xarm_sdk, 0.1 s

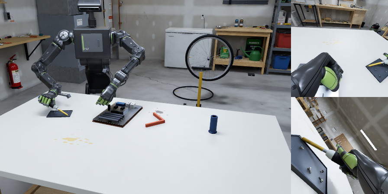R 612 -251 805, 68 -30 -67, 73 16 66, 0, tips 65 97 78, 21 30 73, 5 29 62, -11 28 57, -27 37 70. L 638 95 857, -17 -61 -77, -98 15 10, 0, tips 21 -44 80, 17 -47 124, 6 -44 74, -10 -40 66, -22 -38 60. Base. Camera 2140 333 1476, -93 4 -36, 4 100 0
right.set_servo_cartesian([611.6, -251.0, 804.8, 135.2, 19.3, 84.4])
right.set_gripper_position(0)
right.move_thumb(64.8, 96.6, 77.7)
right.move_index(21.0, 30.2, 72.6)
right.move_middle(5.3, 28.5, 61.9)
right.move_ring(-10.9, 27.8, 57.5)
right.move_little(-27.3, 37.4, 70.1)
left.set_servo_cartesian([638.0, 95.2, 857.4, 172.6, -39.1, -94.0])
left.set_gripper_position(0)
left.move_thumb(21.5, -44.1, 80.4)
left.move_index(17.3, -47.0, 124.1)
left.move_middle(6.1, -43.5, 74.3)
left.move_ring(-10.3, -40.1, 65.6)
left.move_little(-22.2, -38.5, 59.6)
base.move(0.0, 0.0, 0.0)

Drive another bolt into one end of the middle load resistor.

right.set_servo_cartesian([612.6, -250.1, 801.4, 135.4, 19.2, 84.5])
right.set_gripper_position(4)
right.move_thumb(64.1, 95.8, 79.6)
right.move_index(21.1, 29.6, 68.6)
right.move_middle(5.5, 30.7, 58.9)
right.move_ring(-10.9, 29.8, 54.4)
right.move_little(-27.5, 38.7, 68.1)
left.set_servo_cartesian([637.9, 95.2, 857.5, 172.6, -39.0, -94.0])
left.move_thumb(21.5, -44.1, 80.3)
left.move_index(16.9, -46.9, 124.0)
left.move_middle(6.2, -43.4, 75.0)
left.move_ring(-10.3, -40.0, 65.5)
left.move_little(-22.2, -38.4, 59.5)
base.move(0.0, -0.1, 0.0)
